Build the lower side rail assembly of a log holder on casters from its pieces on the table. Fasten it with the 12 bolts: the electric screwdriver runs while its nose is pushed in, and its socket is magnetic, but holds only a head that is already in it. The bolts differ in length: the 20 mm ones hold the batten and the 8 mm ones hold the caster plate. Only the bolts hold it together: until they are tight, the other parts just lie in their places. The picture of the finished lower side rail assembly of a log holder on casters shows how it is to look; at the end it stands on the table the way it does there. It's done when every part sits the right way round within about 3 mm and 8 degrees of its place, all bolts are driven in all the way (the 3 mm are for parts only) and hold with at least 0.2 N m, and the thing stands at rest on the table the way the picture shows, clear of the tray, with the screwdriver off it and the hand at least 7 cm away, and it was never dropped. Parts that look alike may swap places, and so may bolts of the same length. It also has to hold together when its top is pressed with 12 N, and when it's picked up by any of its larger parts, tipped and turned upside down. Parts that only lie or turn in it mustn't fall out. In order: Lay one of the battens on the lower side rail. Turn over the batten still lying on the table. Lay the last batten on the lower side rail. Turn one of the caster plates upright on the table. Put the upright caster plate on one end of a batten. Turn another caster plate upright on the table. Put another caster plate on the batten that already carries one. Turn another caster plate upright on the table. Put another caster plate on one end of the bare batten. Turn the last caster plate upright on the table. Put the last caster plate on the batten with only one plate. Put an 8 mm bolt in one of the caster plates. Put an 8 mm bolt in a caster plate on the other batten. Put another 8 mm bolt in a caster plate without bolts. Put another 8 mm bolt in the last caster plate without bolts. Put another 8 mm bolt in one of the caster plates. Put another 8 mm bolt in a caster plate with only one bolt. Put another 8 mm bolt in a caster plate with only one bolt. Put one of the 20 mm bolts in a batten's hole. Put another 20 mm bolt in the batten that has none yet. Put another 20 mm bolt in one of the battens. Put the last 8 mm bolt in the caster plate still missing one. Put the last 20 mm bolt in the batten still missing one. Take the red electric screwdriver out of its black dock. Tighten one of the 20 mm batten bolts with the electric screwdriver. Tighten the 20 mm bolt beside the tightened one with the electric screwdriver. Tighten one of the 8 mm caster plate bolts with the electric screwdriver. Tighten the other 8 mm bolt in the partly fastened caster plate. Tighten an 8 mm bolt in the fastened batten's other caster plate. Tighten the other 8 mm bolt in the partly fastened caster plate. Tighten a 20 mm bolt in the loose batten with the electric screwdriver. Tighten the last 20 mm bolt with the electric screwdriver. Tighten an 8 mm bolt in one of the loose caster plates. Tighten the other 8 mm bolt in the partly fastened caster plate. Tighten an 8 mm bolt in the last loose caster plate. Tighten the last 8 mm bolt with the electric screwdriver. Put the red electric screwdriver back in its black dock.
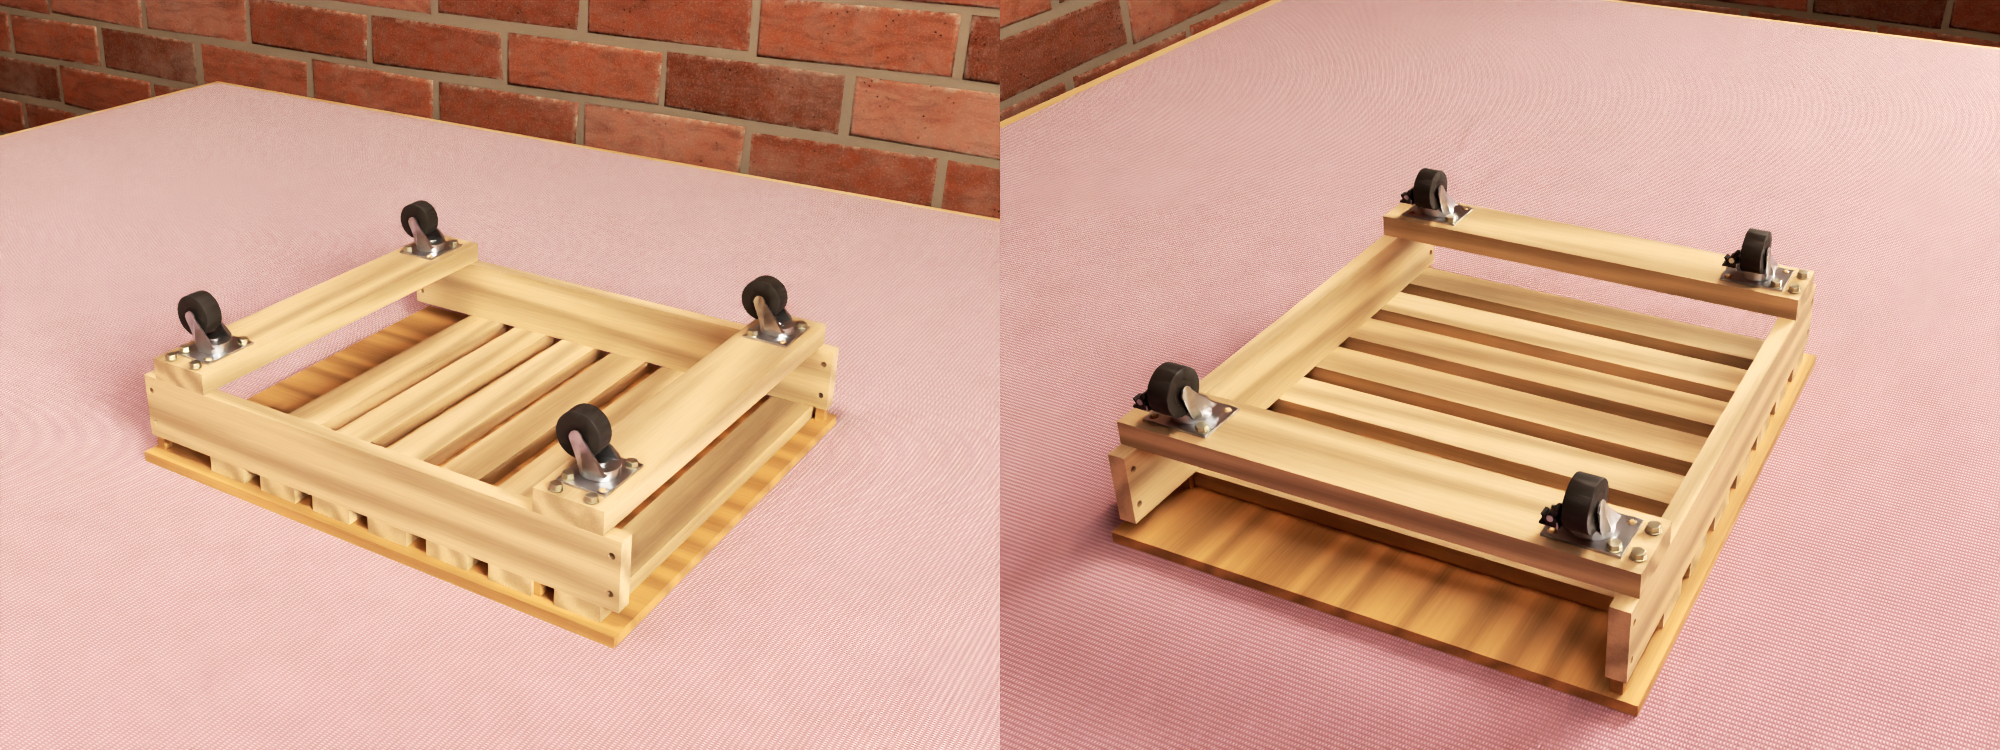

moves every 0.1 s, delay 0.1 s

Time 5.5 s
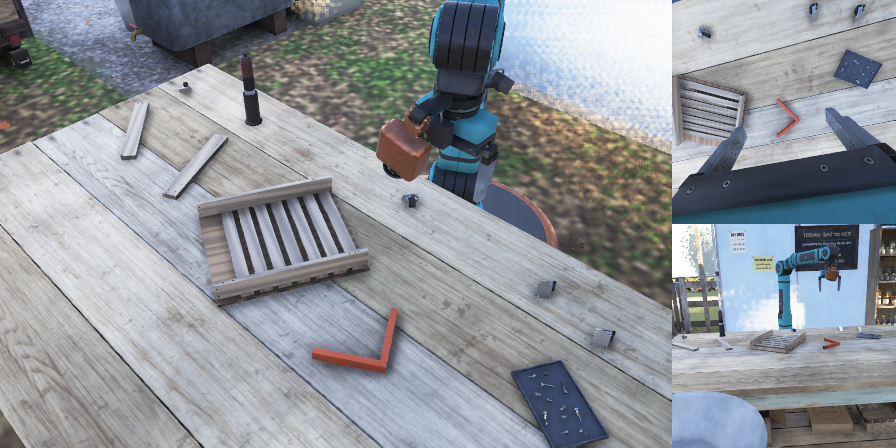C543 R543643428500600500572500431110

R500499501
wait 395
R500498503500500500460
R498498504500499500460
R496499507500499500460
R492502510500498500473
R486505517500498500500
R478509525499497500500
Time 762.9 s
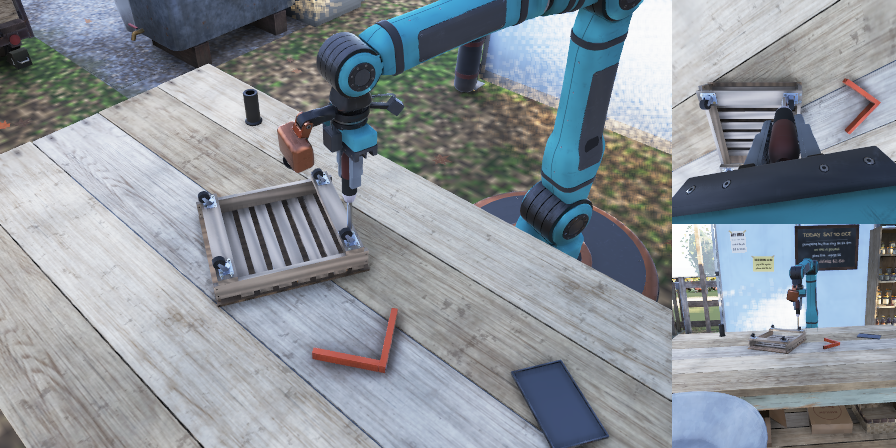C543 R506671464501600500551499414030

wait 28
R502498500
R503499500
R504500499
R504501499
R504501500
R504501500
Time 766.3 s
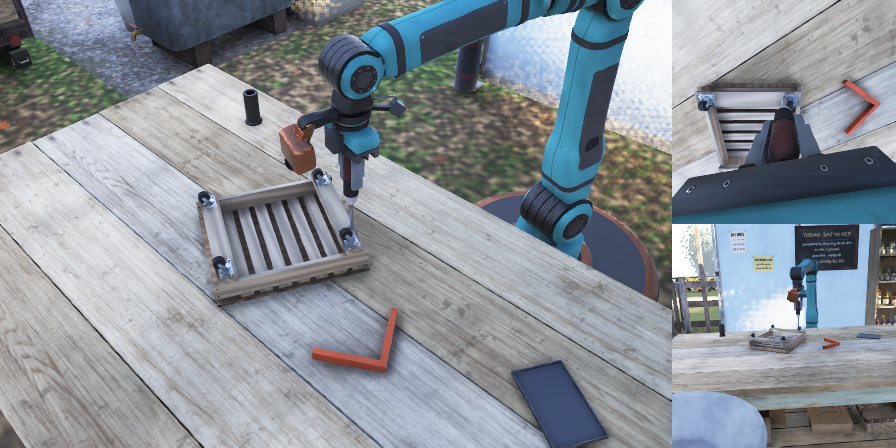C543 R507672464501600500551499414030

hold
R502500500
hold
R501500501
hold
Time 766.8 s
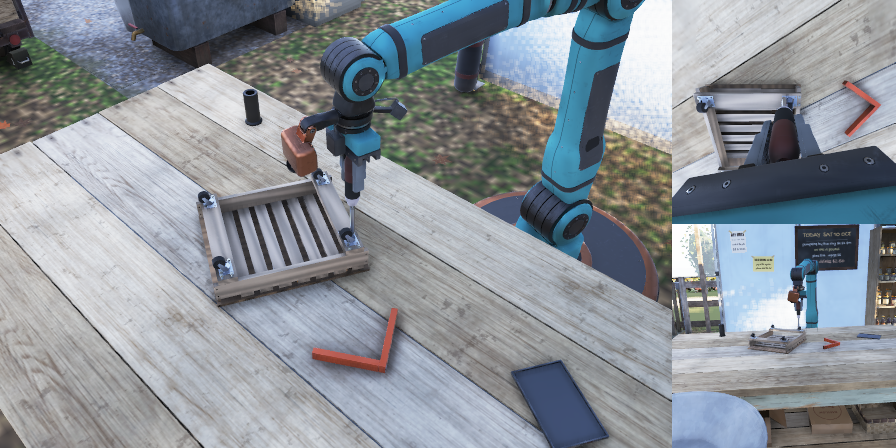C543 R508673464500600500551499414030

R502500501
R502500500
hold
R501500500
hold
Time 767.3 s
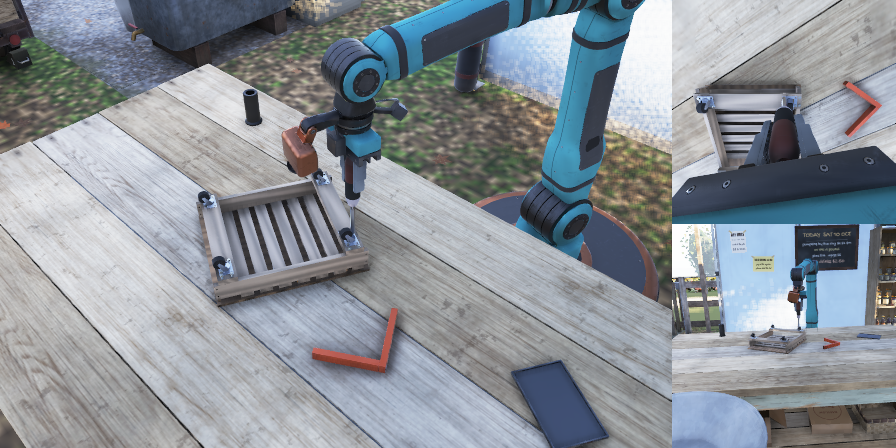C543 R508673464500600500551500414030

hold
hold
hold
hold
hold
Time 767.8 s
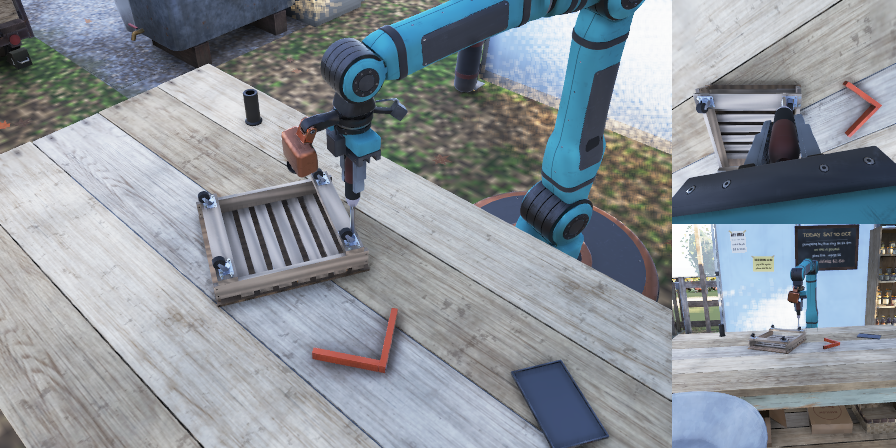C543 R508673464500600500551499414030

hold
hold
hold
hold
hold
R501501500
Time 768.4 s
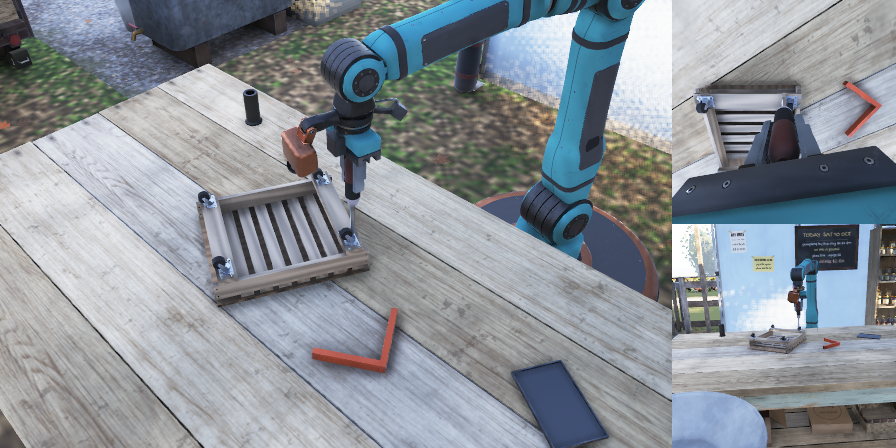C543 R508673464500600500551499414030

R501502500
hold
R501502500
R501503500
hold
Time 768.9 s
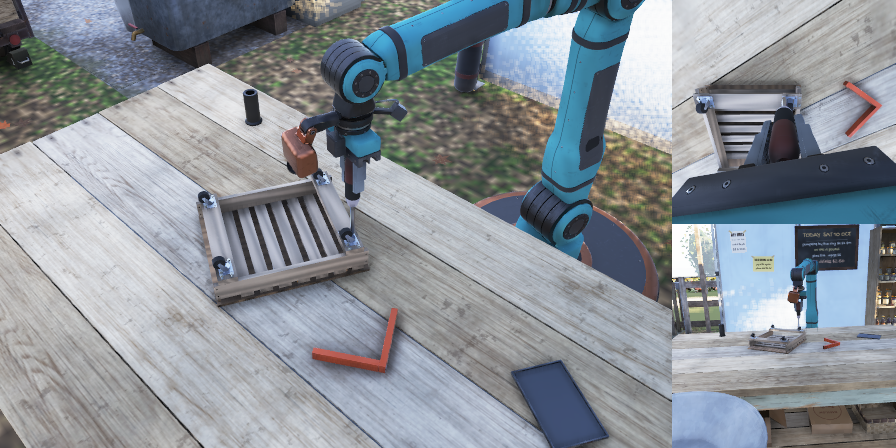C543 R508674464501600500551500414030

hold
hold
hold
R501503501
hold
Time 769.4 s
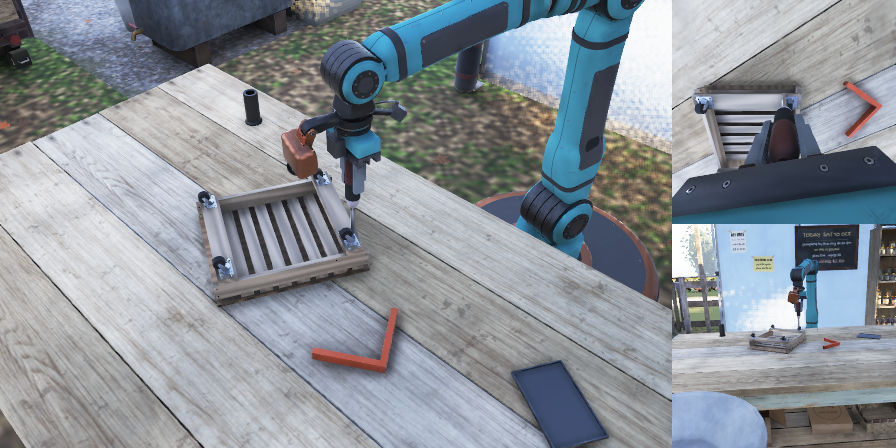C543 R508674464501600500551499414030

hold
R501502500
hold
R501503500
hold
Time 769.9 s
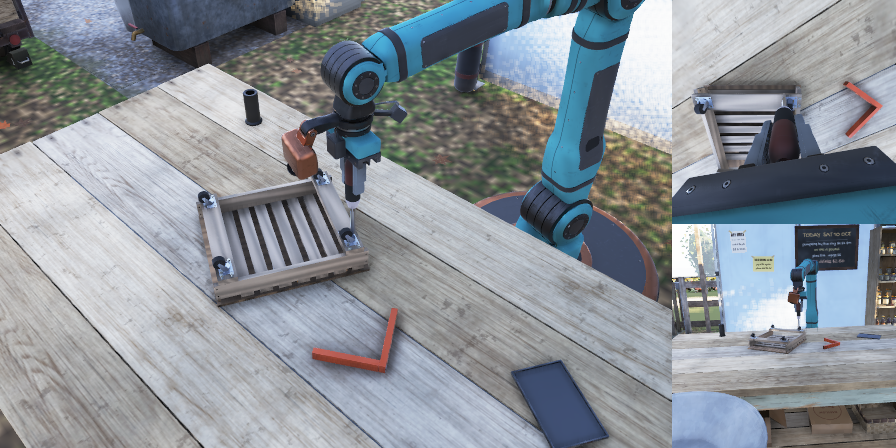C543 R508675464501600500551499414030

hold
R501502501
R501503501
hold
hold
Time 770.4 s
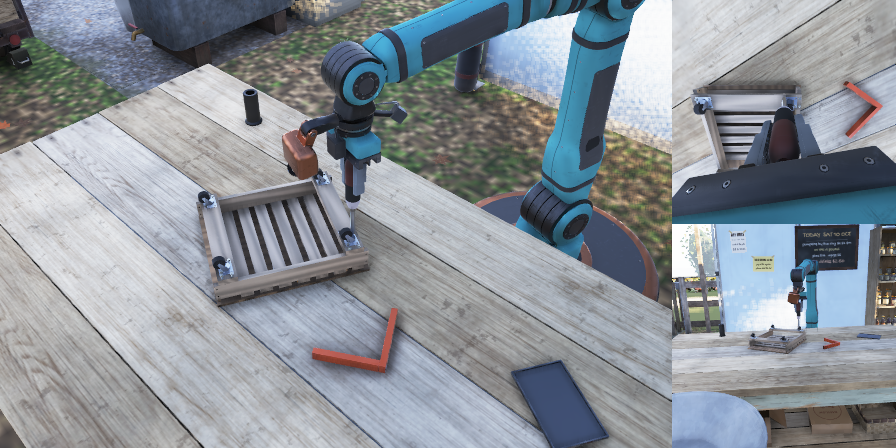C543 R508675464500600499551499414030

hold
hold
R501503500
hold
hold
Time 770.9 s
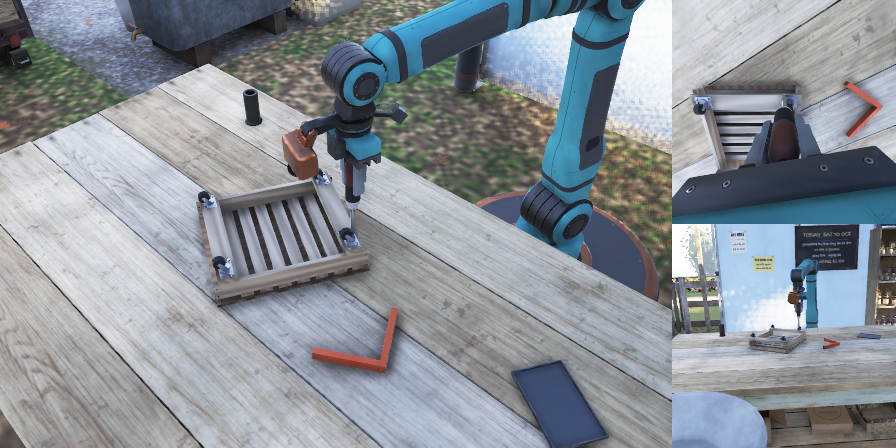C543 R508675464500600499551499414030

hold
hold
hold
R500503501
hold
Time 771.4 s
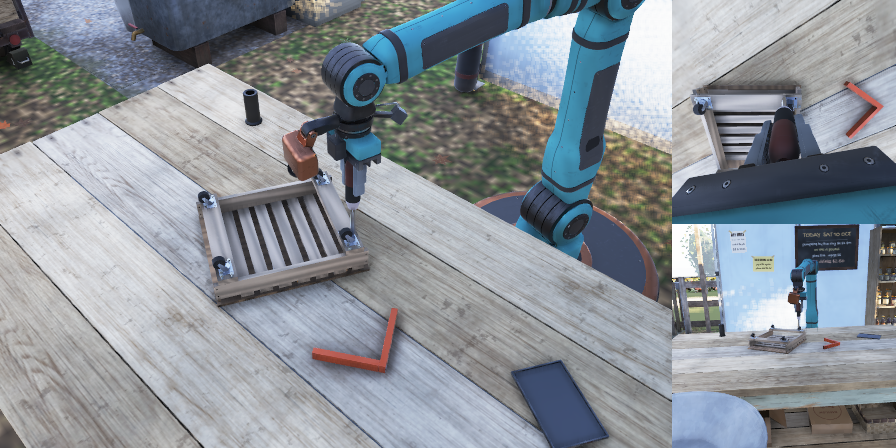C543 R508675464500600499551499414030

hold
R501502500
hold
hold
R501503501
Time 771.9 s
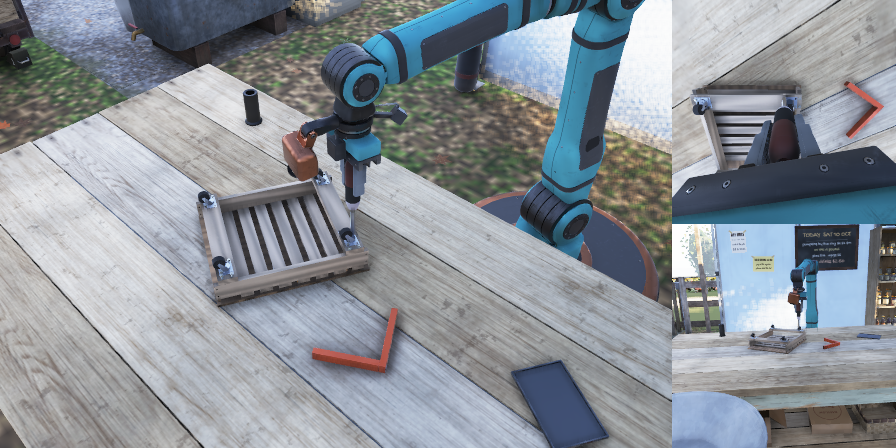C543 R508676464500600500551499414030

hold
hold
hold
hold
hold
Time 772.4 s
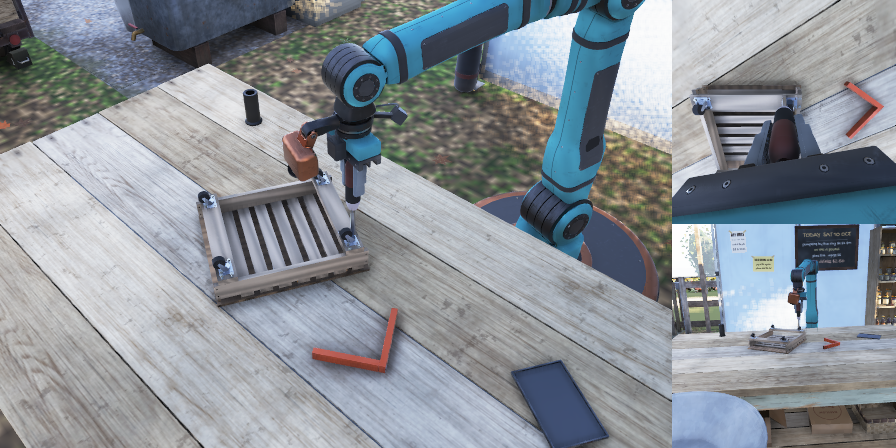C543 R508676464500600499551499414030

hold
hold
hold
hold
hold
hold
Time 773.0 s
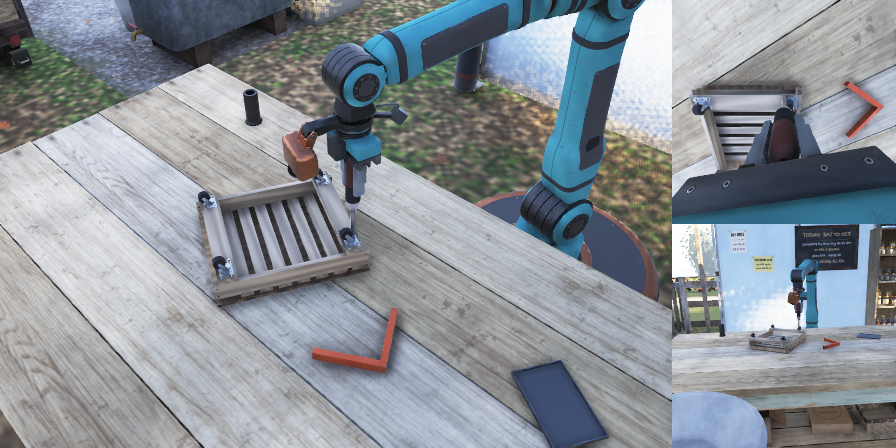C543 R508676464500600499551499414030

hold
hold
hold
hold
hold
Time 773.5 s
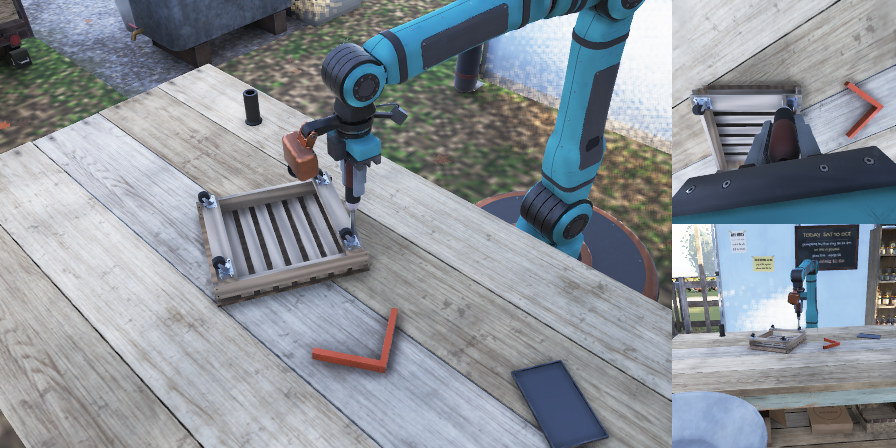C543 R508676464500600499551499414030

hold
hold
hold
hold
hold
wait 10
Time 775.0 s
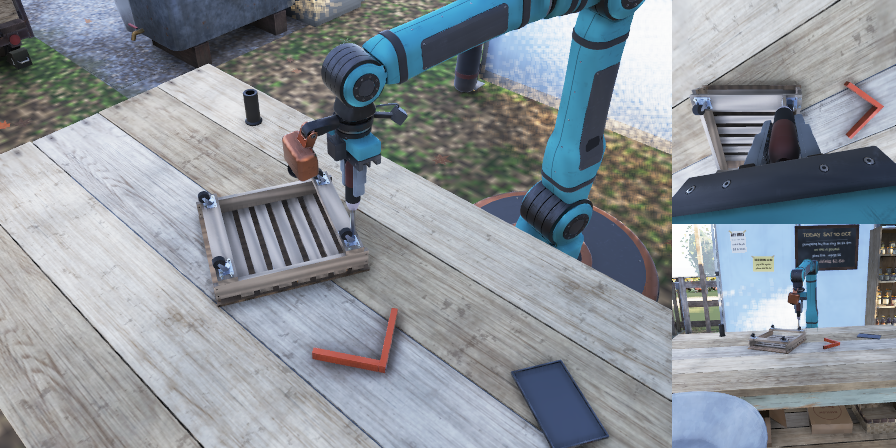C543 R508676464500600499551499414030

hold
hold
hold
hold
hold
hold
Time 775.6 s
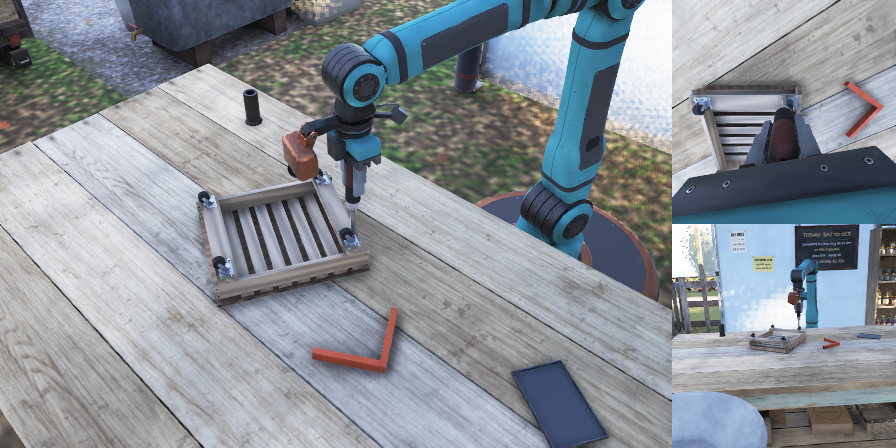C543 R508676464500600499551499414030

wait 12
R500500500
R500497500
R500491501
R500485502
R499471505
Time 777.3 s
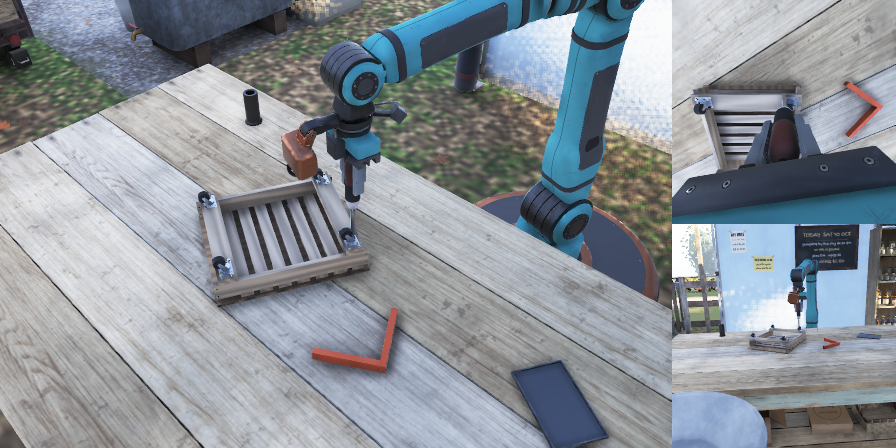C543 R508674464501600500551499414030

R497461511
R489462525
R481473540
R476485551
R474493556
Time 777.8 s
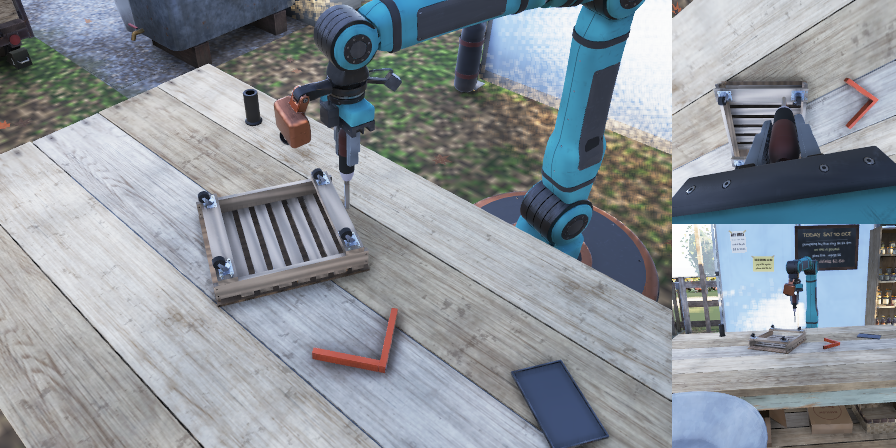C543 R503661474501600499551499414030

R474498557501500501500
R474501555
R479507546
R484513535
R491516522
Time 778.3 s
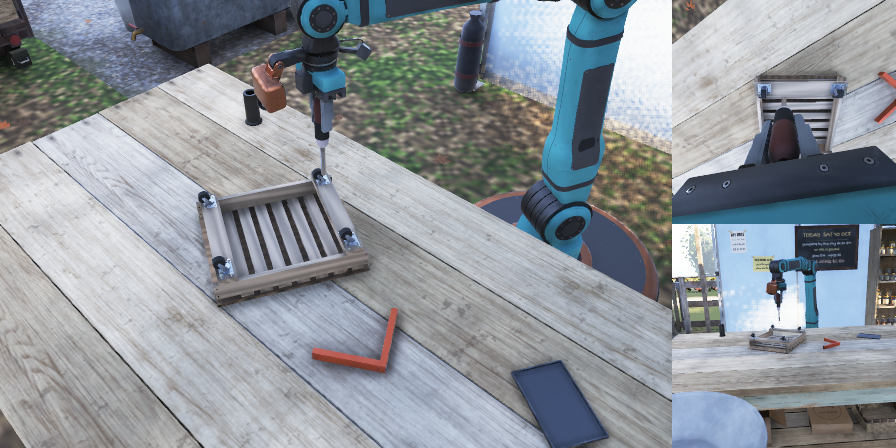C543 R492662498500600499551499414030

R495516513
R499514506
R500511502
R501507501
R501505501
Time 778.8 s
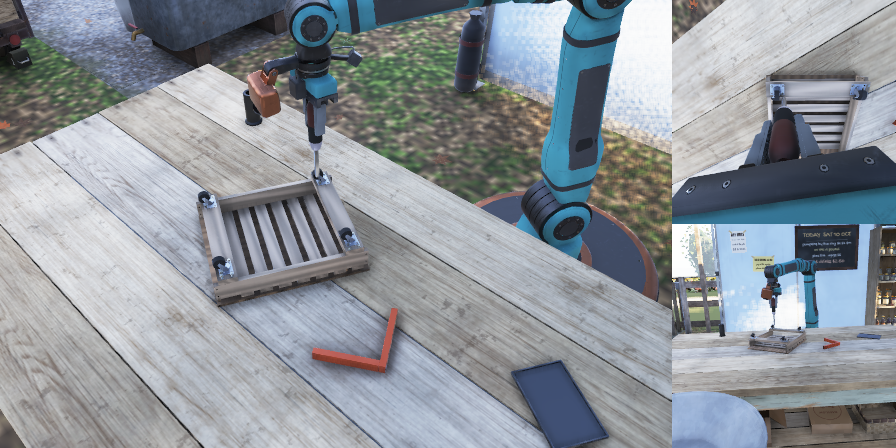C543 R489669503500600500551500414030

R501503501
R501502500
hold
hold
hold
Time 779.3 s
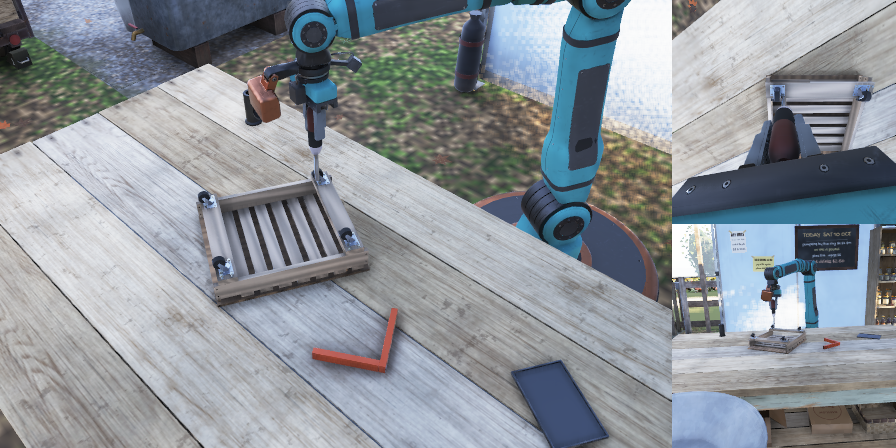C543 R489671503500600500551500414030

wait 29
R503499501
R504501503
R504501503
R504501503
hold
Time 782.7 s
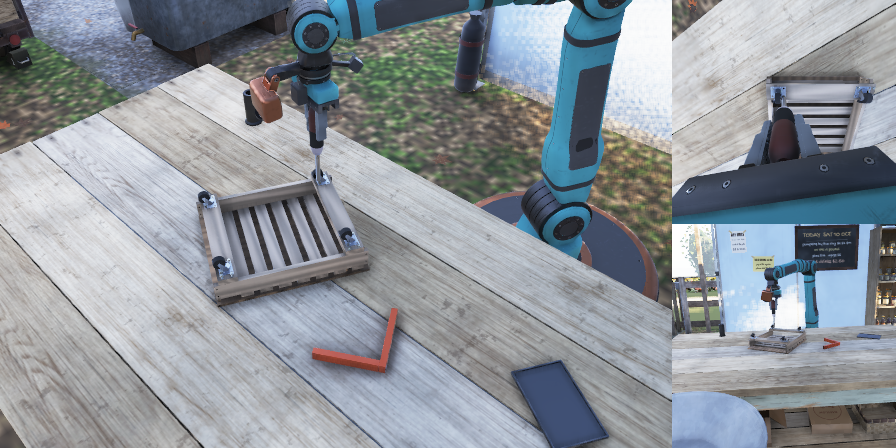C543 R490672504500600500551500414030

R503500501
R502500500
R502500500
R501500500
R501500500
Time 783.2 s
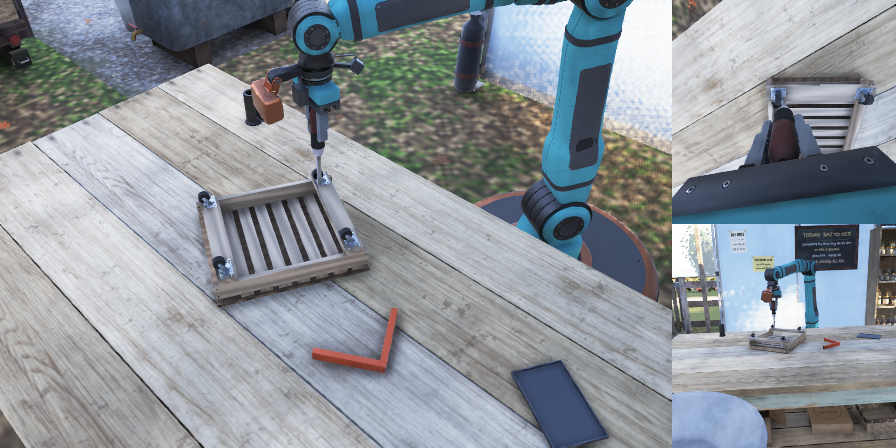C543 R491673504500600500551500414030

R501500500
R502500500
hold
R502500500
hold
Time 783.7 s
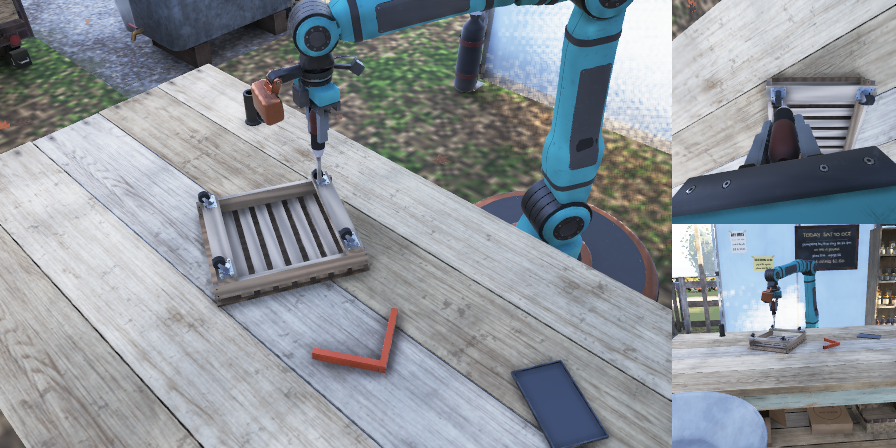C543 R491673504500600500551500414030

hold
hold
hold
hold
hold
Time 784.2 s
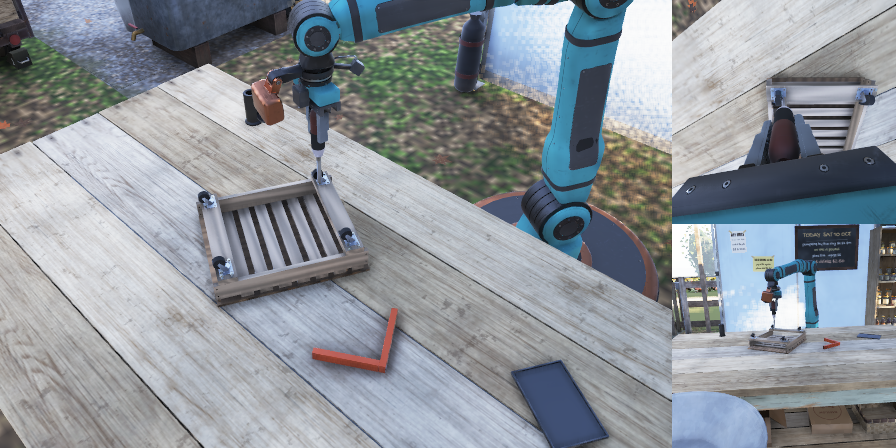C543 R491673504500600500551500414030

hold
hold
hold
hold
R501501500
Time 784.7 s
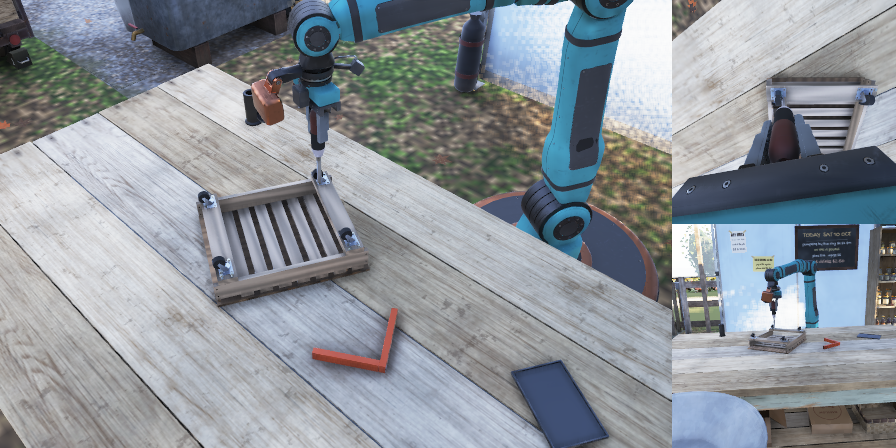C543 R491673504500600500551500414030

R501502500
hold
R501502500
R501502500
R501503500
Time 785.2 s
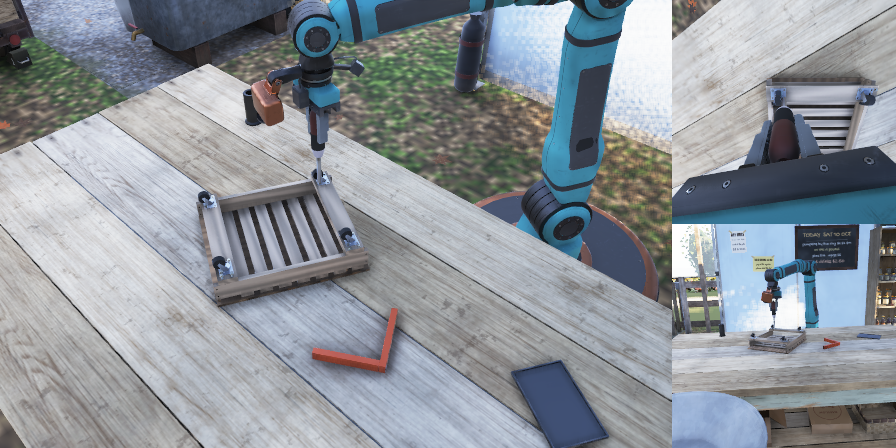C543 R491674504500600500551500414030

hold
hold
R502502500
hold
R501502500
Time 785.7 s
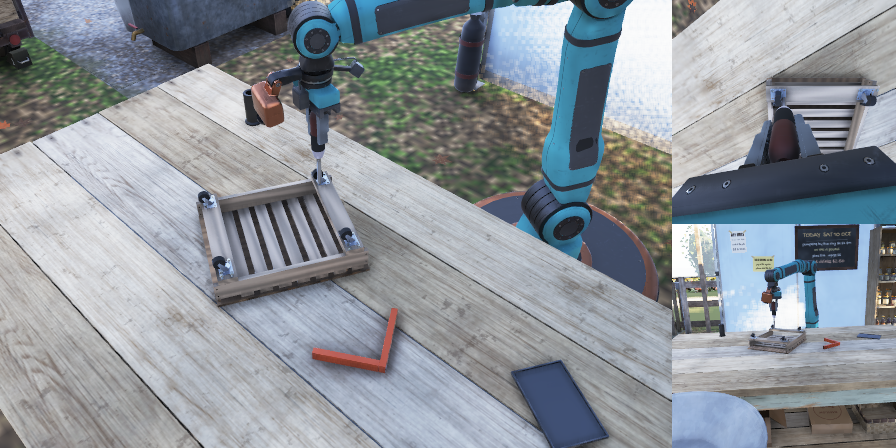C543 R491675504500600500551500414030

R501502500
hold
R501503500
hold
hold
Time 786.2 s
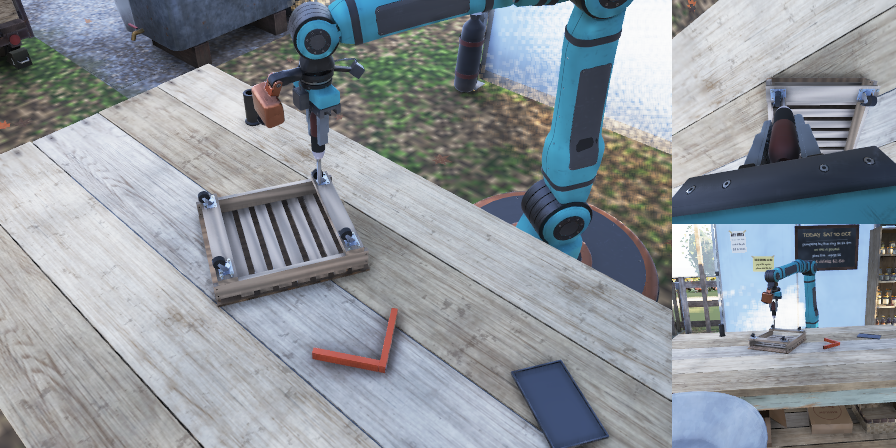C543 R491675504500600500551500414030

hold
R501502500
hold
R501503500
hold
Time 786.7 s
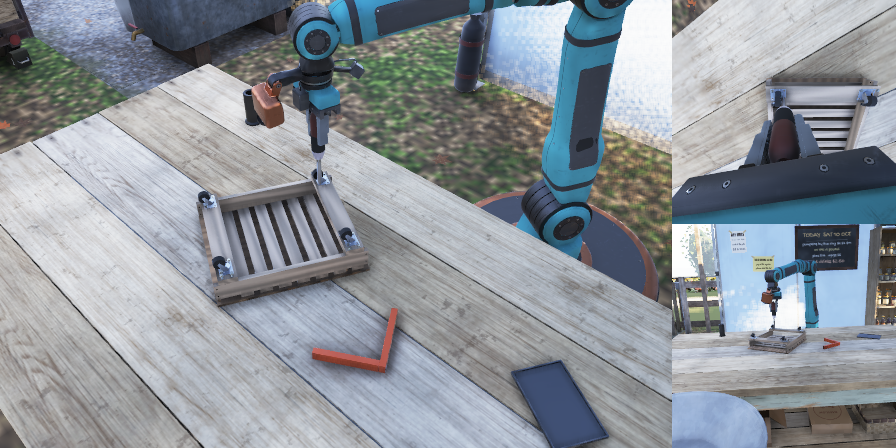C543 R491675504500600500551500414030

hold
hold
hold
hold
R501503500
